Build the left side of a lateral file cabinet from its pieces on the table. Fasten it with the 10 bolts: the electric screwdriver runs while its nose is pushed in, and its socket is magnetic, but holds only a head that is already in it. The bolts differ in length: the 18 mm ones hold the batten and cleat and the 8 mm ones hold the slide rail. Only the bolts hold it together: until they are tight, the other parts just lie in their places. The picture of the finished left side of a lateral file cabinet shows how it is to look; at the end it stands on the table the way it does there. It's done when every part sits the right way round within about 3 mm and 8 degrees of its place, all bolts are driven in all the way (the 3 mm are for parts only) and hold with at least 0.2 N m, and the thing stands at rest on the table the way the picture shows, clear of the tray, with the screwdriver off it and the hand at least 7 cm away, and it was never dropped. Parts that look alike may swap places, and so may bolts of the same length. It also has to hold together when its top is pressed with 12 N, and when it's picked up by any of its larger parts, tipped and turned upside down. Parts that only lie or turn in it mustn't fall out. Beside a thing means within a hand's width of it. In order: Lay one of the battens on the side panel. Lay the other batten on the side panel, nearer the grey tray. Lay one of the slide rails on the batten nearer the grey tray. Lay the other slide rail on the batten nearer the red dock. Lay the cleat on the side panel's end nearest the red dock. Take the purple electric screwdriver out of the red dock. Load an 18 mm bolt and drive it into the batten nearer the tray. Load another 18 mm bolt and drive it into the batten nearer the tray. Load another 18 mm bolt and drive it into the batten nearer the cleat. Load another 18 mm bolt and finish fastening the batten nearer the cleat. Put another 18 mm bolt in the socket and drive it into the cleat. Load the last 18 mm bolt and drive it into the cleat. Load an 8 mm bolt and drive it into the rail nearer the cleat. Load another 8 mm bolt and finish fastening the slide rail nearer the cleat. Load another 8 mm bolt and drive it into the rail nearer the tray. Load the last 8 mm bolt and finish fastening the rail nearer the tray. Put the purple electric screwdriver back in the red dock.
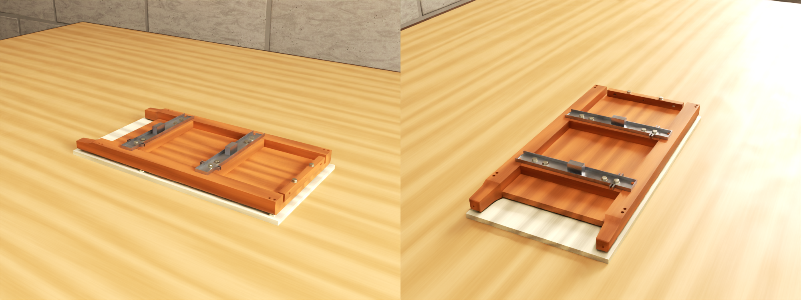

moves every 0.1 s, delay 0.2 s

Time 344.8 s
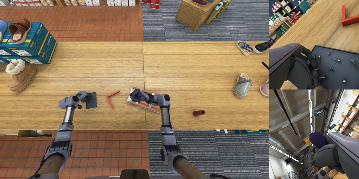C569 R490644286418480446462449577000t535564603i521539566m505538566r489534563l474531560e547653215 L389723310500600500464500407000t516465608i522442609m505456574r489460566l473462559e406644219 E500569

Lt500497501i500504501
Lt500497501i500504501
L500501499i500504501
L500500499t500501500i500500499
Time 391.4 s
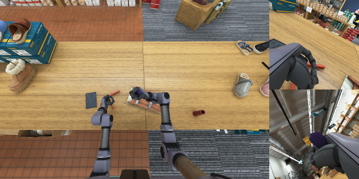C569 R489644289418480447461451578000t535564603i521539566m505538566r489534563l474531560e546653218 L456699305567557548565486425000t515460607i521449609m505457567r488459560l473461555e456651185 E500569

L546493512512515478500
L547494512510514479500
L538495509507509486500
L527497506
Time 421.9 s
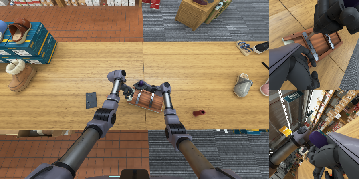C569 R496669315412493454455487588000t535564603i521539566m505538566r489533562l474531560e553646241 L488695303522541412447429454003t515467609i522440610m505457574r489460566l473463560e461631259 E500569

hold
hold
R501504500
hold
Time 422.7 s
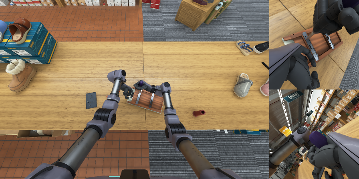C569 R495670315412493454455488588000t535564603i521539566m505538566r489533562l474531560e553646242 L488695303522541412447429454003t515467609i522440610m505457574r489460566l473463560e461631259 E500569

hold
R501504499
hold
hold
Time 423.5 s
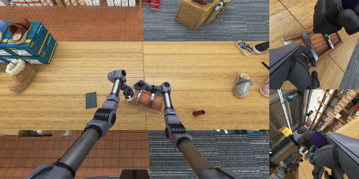C569 R496670315412493454455487588000t535564603i521539566m505538566r489533562l474531560e554646242 L488695303522541412447429454003t515467609i522440610m505457574r489460566l473463560e461631259 E500569

R501504499
hold
R502504499
hold
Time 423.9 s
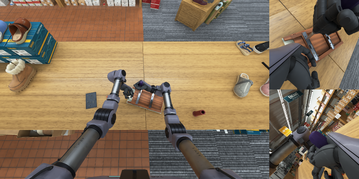C569 R495670315412493454455488588000t535564603i521539566m505538566r489533562l474531560e553645242 L488695303522541412447429454003t515467609i522440610m505457574r489460566l473463560e461631259 E500569

hold
hold
R501504499
hold
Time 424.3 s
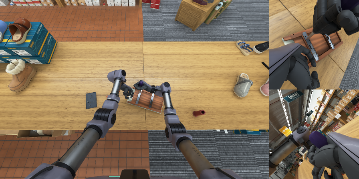C569 R496670315412493454455488588000t535564603i521539566m505538566r489533562l474531560e554645242 L488695303522541412447429454003t515467609i522440610m505457574r489460566l473463560e461631259 E500569

hold
R502504499
hold
hold
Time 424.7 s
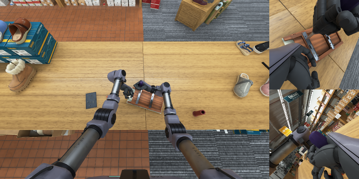C569 R495670315412493454455488588000t535564603i521539566m505538566r489533562l474531560e553645242 L488695303522541412447429454003t515467609i522440610m505457574r489460566l473463560e461631259 E500569

hold
hold
R501504500
hold
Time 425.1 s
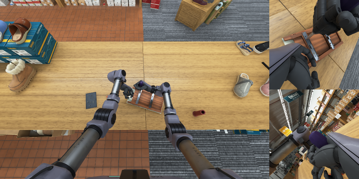C569 R496671315412493454455487588000t535564603i521539566m505538566r489533562l474531559e554645242 L488695303522541412447429454003t515467609i522440610m505457574r489460566l473463560e461631259 E500569

hold
hold
Rl498510488
hold
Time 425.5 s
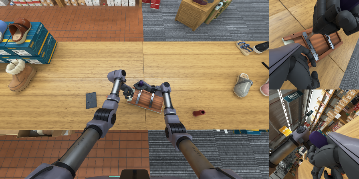C569 R496671315412493454455488588000t535564603i521539566m505538566r489533562l474531559e553645242 L488695303522541412447429454003t515467609i522440610m505457574r489460566l473463560e461631259 E500569

hold
hold
hold
hold
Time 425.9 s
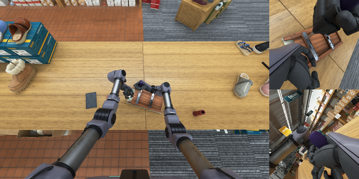C569 R496671315411493454455488588000t535564603i521539566m505538566r489533562l474531560e553645242 L488695303522541412447429454003t515467609i522440610m505457574r489460566l473463560e461631259 E500569

hold
hold
hold
hold
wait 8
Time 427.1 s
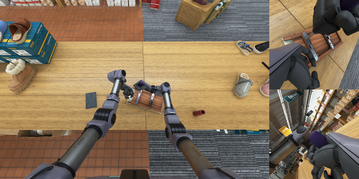C569 R495671315411493454455488588000t535564603i521539566m505538566r489533562l474531560e553645242 L488695303522541412447429454003t515467609i522440610m505457574r489460566l473463560e461631259 E500569

hold
Rr500508492
hold
Ri500507493
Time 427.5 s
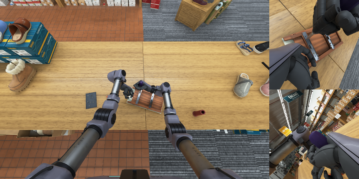C569 R495671315411493454455488588000t535564603i521539566m505538566r489533562l474531560e553645242 L488695303522541412447429454003t515467609i522440610m505457574r489460566l473463560e461631259 E500569

hold
hold
hold
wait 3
Rr500508491
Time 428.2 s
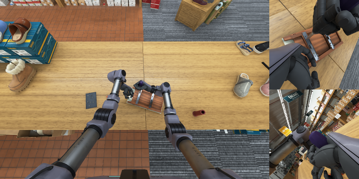C569 R495671315411493454455488588000t535564603i521539566m505538566r489534563l474531560e553645242 L488695303522541412447429454003t515467609i522440610m505457574r489460566l473463560e461631259 E500569

hold
hold
hold
hold
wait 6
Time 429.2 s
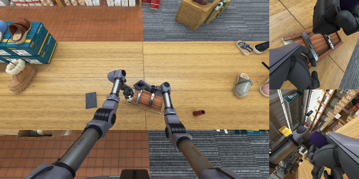C569 R495671315411493454455488588000t535564603i521539566m505538566r489534563l474531560e553645242 L488695303522541412447429454003t515467609i522440610m505457574r489460566l473463560e461631259 E500569

R501502499 L492498500501500500500t500499500i500501500
R501499499 L480496500502501501500t501496498i500503498m500500498r500500499l500500499
R504498496502499503500 L466497500507502502500t501494497i500506497m500500497r500500497l500500497
R508499492505500506500 L456500501514504503500t501493497i500506497m500500497
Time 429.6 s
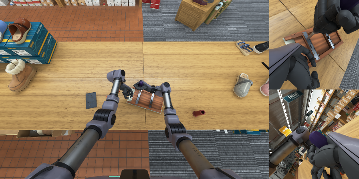C569 R495670315412493454455488588000t535564603i521539566m505538566r489534563l474531560e553645242 L486694303522542412447430453002t515466609i522441609m505457574r489460566l473463560e460632259 E500569

R511500489507500508500r500508490 L451503500518506503500m500500497r500500497l500500497
R513501487508499509500 L450505499519507503500t499504503i500497503m500500502r500500503l500500502
R514501487508499509500 L448507499520507503500t499505503m500500503r500500503
R515502486508500510500 L446508499521507503500
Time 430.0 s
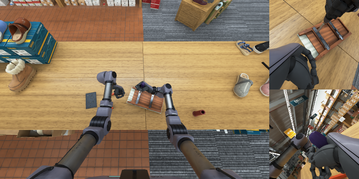C569 R497668313412490454457478587000t535564603i521539566m505538566r489534563l474531560e553645242 L465694305514561422446439443000t517460606i521447606m505457571r489460563l473463556e452638252 E500569

R513503487508500510500 L447509499520506502500
R512503489507500508500i500506492l498509488 L449509500520506502500
R509501492505499507500 L449511500521506501500
R507500494504499505500 L448513500521506501500
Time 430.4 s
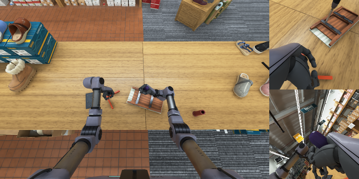C569 R505670306414484452460463584000t535564603i521539566m505538566r489533562l474531560e559645242 L443699304505582443442456431000t516464608i522443610m505457574r489460566l473463559e441647238 E500569

R505497496503499503500 L450514500521506500500
R503493498 L449516499522507499500
R501491500 L451518497521506499500
R500489501500500500500 L454519497520506499500
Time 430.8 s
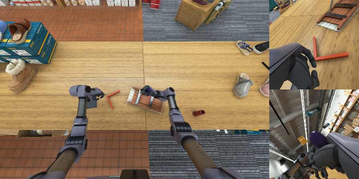C569 R506668305415481451462456582000t535564603i521539566m505538566r489533562l474531560e558643244 L419704306499596472435479427000t516464609i522443610m505457574r489460566l473463559e420647227 E500569

R496483498 L463519498516504498500
R490476492501500501500 L473517499510502499500
R482471486501499501500 L485513499
R476470482502499501500 L495508499501500500500
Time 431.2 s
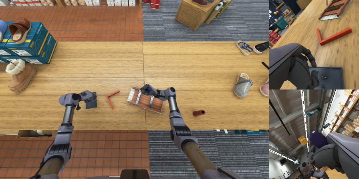C569 R507663303415481450462456581000t535564603i521539566m505538566r489533562l474531560e561647239 L403713305500600498429498429000t516465609i522443610m505457574r489460566l473463559e405644216 E500569

R472470479502499501500
R472472479502498501500
R477477483502498501500 L500500500
R482483488502499501500
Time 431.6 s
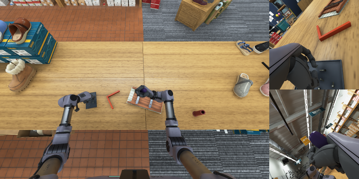C569 R496650295417481448461454580000t535564603i521539566m505538566r489533562l474531560e555652225 L400716304500600500429500429000t516465609i522443610m505457574r489460566l473463559e404643216 E500569

R489491493
R495496496
R499499499501500500500
R500500500
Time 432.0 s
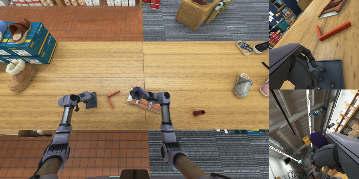C569 R490644290418480447461452578000t535564603i521539566m505538566r489533562l474531560e547653218 L400716304500600500429500429000t516465609i522443610m505457574r489460566l473463559e404644216 E500569

Rr500508491
hold
hold
hold
hold
hold
hold
hold
hold
hold
hold
Ri500506493
hold
hold
hold
hold
hold
hold
Rl498509487
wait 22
L501502500
L504509498
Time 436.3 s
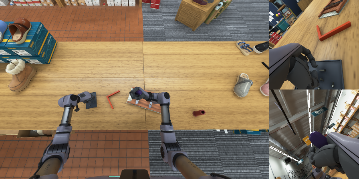C569 R489644289418480447461451578000t535564603i521539566m505538566r489533562l474531559e547653218 L400716305500600500429500429000t516465609i522443610m505457574r489460566l473463559e404644216 E500569

L506515497
L505515497
L503512499
L501507500
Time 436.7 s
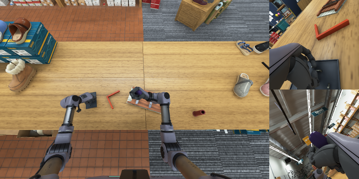C569 R490644289418480447461451578000t535564603i521539566m505538566r489533562l474531559e547653218 L402720303500600499429500429000t516465609i522443610m505457574r489460566l473463559e406644216 E500569

L500504501
L500503500500500500500
Lt500499500
Lt500495500i500502501
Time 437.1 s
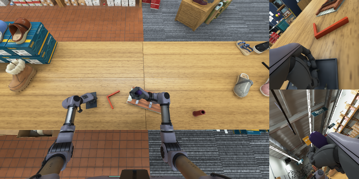C569 R489644289418480447461451578000t535564603i521539566m505538566r489533562l474531559e547653218 L403723304500600500429500429000t516464608i522444609m505457574r489460566l473463559e407645217 E500569

Li500504501
R500499500 Lt500495500
Rr500508492 Lt500496500i500504500
L500502499t500500499i500501499
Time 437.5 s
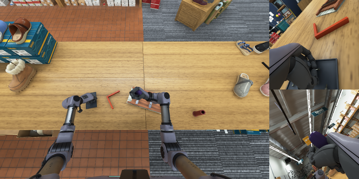C569 R489644290418480447461451578000t535564603i521539566m505538566r489533562l474531559e547653218 L403723304500600500429501429000t516460608i521447609m505457574r489460566l473463559e407645217 E500569

Lt501498498i500503497m500500498r500500498l500500499
L499500499t501497498i500504497m500500497r500500497l500500497
L499498499t501495498i500505497m500500497
L500494500m500500497r500500497
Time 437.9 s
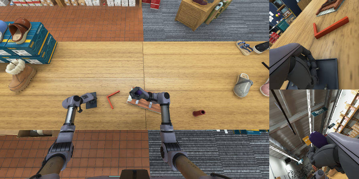C569 R489644290418480447461451578000t535564603i521539566m505538566r489534563l474531559e547653218 L403723304500600500429500429000t516460607i521448609m505457573r489460565l473463559e407645218 E500569

L501491500t501496499i500504498m500500497r500500497l500500498
Rr500508491 L501492500t501498499i500503498m500500497l500500498
Rr500508491 Lm500500497r500499498l500499498
Rr500508491 L500499500i500503498
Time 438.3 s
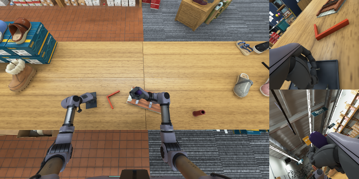C569 R488643291418480447461451578000t535564603i521539566m505538566r489534563l474531559e544651219 L401719305500600500429500430000t515459607i521448609m505457569r489460561l473463556e404644218 E500569

Rr500508491 Lr500499499l500499499
Rr500508491
Rr500508491
Rr500508491
Rr500508491
Rr500508491
Rr500508491
Rr500508491
Rr500508491
Rr500508491
Rr500508491
Rr500508491
Rr500508491
Rr500508491 L505494501499499499500
Rr500508491 L512486502498497498500
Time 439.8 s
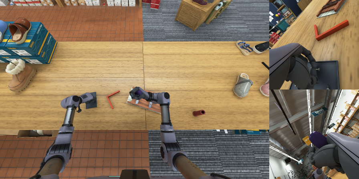C569 R489644289418480447461451578000t535564603i521539566m505538566r489534563l474531559e547653218 L403719303500600500429500429000t515459607i521448609m505457567r488459559l473461554e406645216 E500569

Rr500508491 L522481505493491494500
Rr500508491 L530480507487485488500
Rr500508491 L536480509484481484500
L539483507484479482500
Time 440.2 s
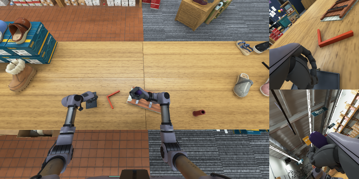C569 R488643290418480447461451578000t535564603i521539566m505538566r489534563l474531559e545651219 L408712306507599493436499423000t515459607i521448609m505457567r488459559l473461554e405644216 E500569

L540486505486479481500
L539488504488479479500
L539488505489479478500
L540488505491479477500
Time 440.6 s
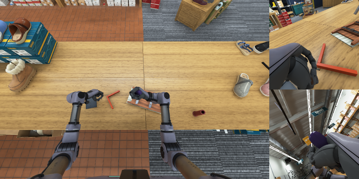C569 R489644289418480446461451578000t535564603i521539566m505538566r489534563l474531559e547653218 L428706307538590478462494408000t515459607i521448609m505457567r488459559l473461554e413647218 E500569

L541489504493479477500
Rm501509491 L542491502494479477500
Rr500508490 L544492502496478476500
Rr500508490 L544493502499479476500
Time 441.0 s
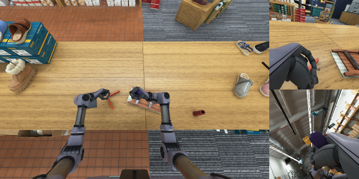C569 R489644289418480446461451578000t535564603i521539566m505538566r489534563l474531559e547653218 L447700309572568486490490401000t515459607i521448609m505457567r488459559l473461554e419650214 E500569

L545494501501479476500
Rr500508491 L547494501503479476500
Rr500508491 L548495500504479478500
Rr500508491 L546496499505481480500i500503498
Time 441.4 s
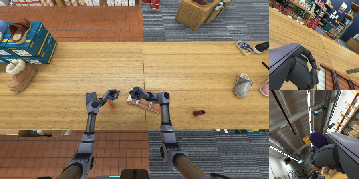C569 R489644289418480446461451578000t535564603i521539566m505538566r489533562l474531559e547653218 L467696311592538512517488402000t515459607i521448609m505457567r488459559l473461554e432653204 E500569

Rr500508491 L537498498504487486500
Rr500508491 L527499498
Rr500508491 L515499499
Rr500508491 L506500500
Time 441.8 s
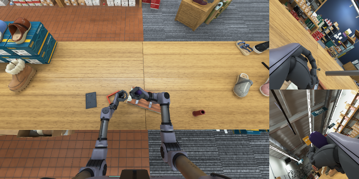C569 R488643291418480447461451578000t535564603i521539566m505538566r489533562l474531559e544651219 L483692313593513534536486408000t515459607i521448609m505457567r488459559l473461554e448652198 E500569

Rr500508491 L502501500
Rr500508491
Rr500508491
Rr500508491 L500499500
